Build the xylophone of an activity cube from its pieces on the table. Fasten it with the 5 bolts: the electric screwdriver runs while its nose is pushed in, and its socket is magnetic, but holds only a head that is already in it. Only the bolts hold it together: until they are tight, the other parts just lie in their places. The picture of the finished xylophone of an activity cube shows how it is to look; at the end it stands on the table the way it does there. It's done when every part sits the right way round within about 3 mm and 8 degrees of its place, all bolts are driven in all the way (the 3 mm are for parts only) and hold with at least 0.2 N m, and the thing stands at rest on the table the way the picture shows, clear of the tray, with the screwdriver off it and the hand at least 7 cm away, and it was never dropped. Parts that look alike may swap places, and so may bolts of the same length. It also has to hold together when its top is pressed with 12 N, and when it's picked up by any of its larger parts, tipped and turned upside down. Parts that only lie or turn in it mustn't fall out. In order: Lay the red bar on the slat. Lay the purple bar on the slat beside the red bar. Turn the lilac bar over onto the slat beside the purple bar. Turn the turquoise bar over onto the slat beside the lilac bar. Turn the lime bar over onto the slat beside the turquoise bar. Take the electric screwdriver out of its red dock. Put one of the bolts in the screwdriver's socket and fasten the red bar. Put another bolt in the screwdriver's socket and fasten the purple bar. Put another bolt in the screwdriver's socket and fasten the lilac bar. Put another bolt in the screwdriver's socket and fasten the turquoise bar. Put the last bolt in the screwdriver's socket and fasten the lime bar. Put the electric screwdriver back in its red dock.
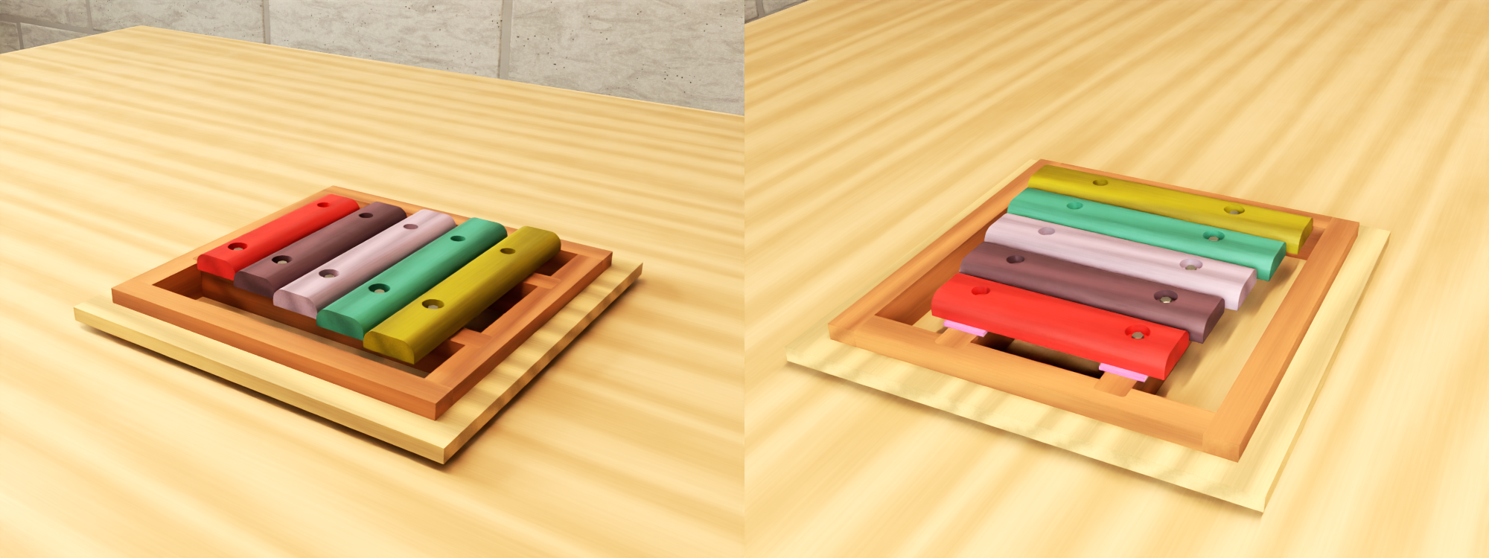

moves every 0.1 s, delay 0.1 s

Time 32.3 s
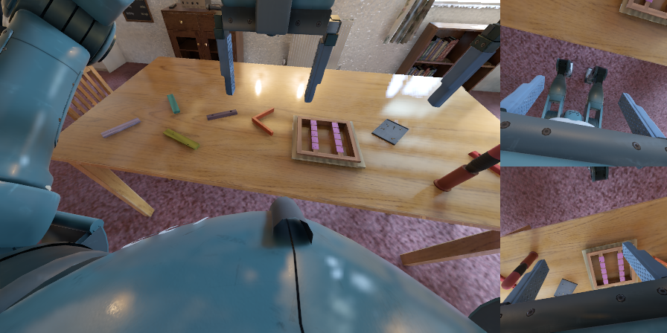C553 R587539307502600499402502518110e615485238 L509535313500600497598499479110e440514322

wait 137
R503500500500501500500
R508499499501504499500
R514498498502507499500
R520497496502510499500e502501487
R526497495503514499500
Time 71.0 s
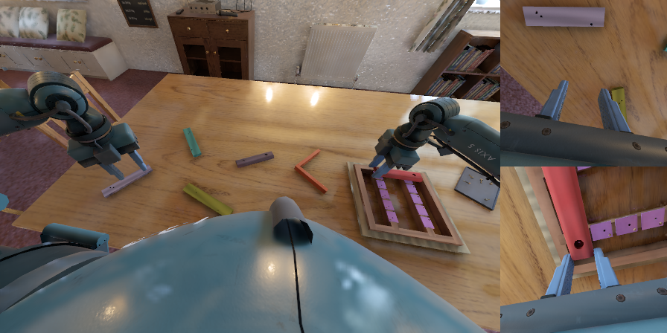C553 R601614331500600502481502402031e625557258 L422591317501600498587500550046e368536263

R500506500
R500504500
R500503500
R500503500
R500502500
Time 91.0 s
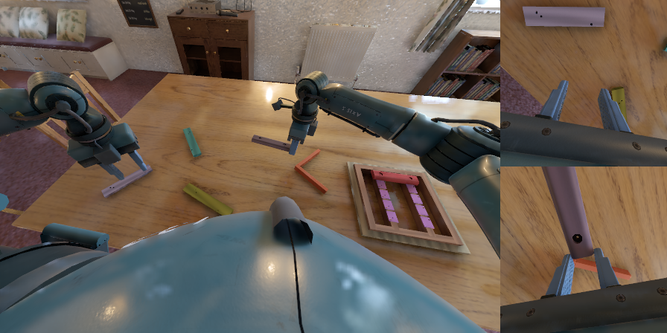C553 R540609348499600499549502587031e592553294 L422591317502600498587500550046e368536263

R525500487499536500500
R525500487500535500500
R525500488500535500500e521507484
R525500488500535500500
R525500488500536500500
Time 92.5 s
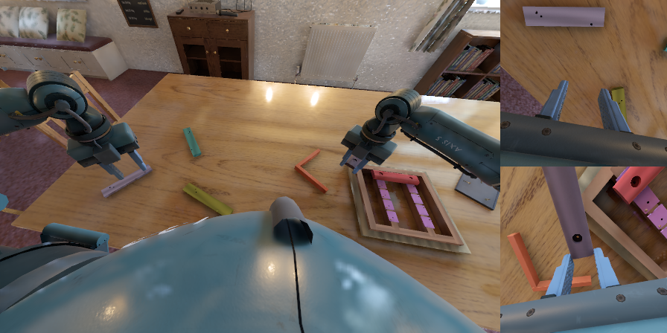C553 R580608330499600502558502419031e621557265 L422591317501600498587500550046e368536263

R524501488500534500500
R525500488500535500500
R524499488500533500500
R520499489500529500500
R516500491499524500500
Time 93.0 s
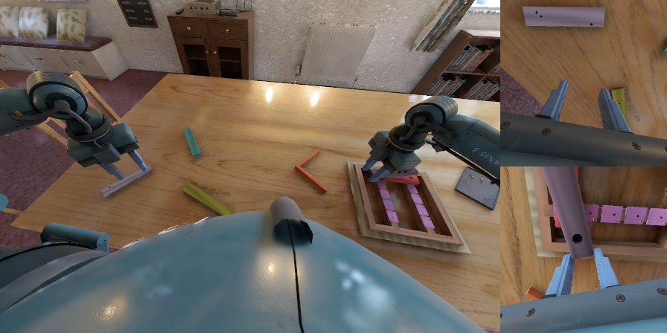C553 R594608324500600503500503400031e627556255 L422591317501600498587500550046e368536263

R512500494499517500500
R508500497500510500500
hold
R501500500500501500500
R500500500
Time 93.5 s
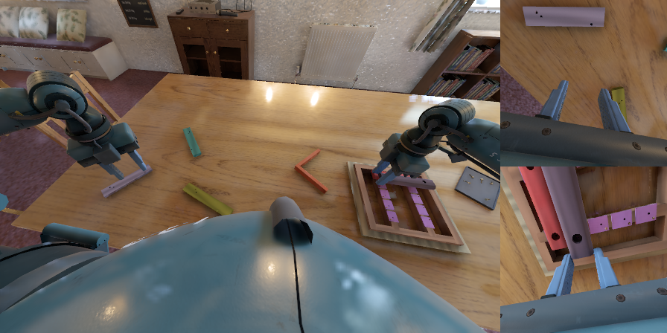C553 R597609322500600502482502402031e628555252 L422591317501600498587500550046e368536263

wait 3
R500503500
R499507500
R499510501500501500500
R499511501
R499510500
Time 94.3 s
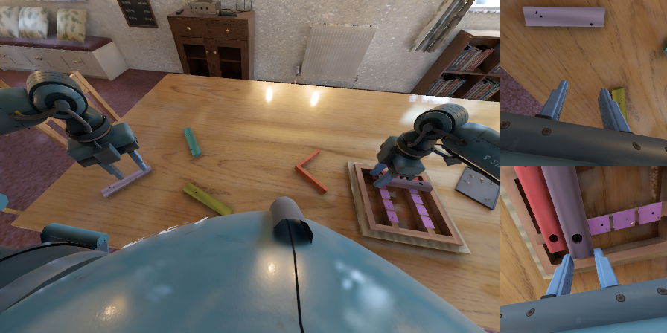C553 R597612322500600502481502402031e627556252 L422591317501600498587500550046e368536263

R500508500
R500506500
R500504500
R500503500
R500503500
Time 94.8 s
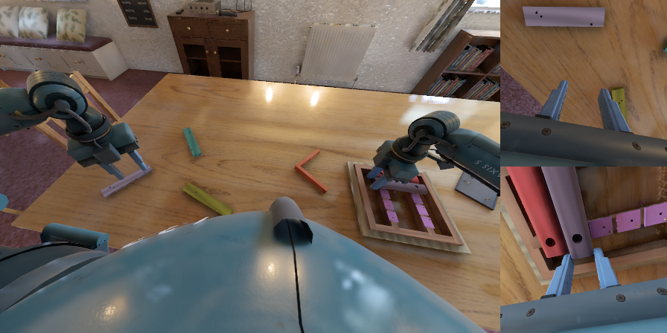C553 R597615322500600502481502402031e627557252 L422591317501600498587500550046e368536263

R500502500
R501502499
hold
R501501500
R500501501
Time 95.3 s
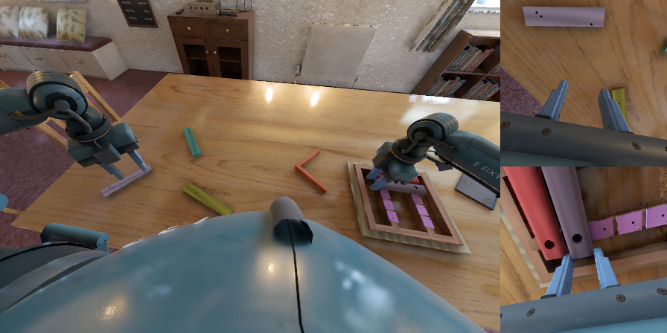C553 R597616322500600502481502402031e627558252 L422591317501600498587500550046e368536263

hold
hold
hold
hold
hold
hold
hold
hold
hold
hold
hold
hold
hold
hold
hold
hold
hold
R500501500
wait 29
L498501501500497500500
R500501500500500501515 L496503503500492500500
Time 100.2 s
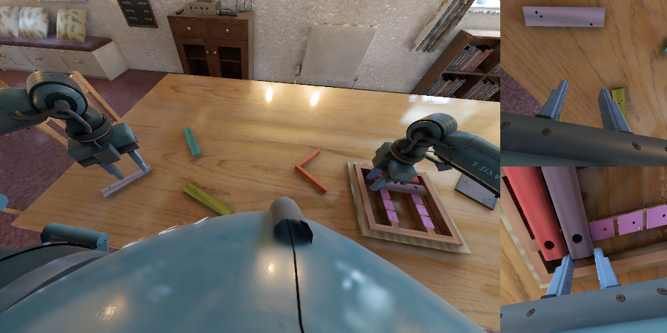C553 R597617322500600502481502402031e627558252 L422591317501600498587500550046e368536263

R500501500500500501509 L492505505500484500500
L489508508500477500500
L486510510500471500500
L484511511500468500500
L483511511501467500500
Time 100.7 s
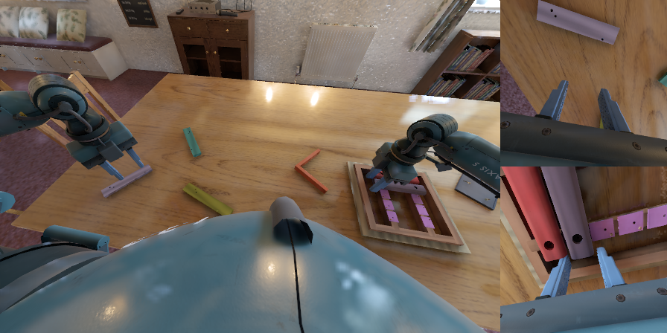C553 R597617322499600502481502402040e627558252 L416595322502600498560500580046e368536262

L483510511501467500500
R499495500 L484510511500466500500
R498488500500500500506 L484511512500466500500
R497481501 L484512512500466500500
R497478501 L483511511500466501500
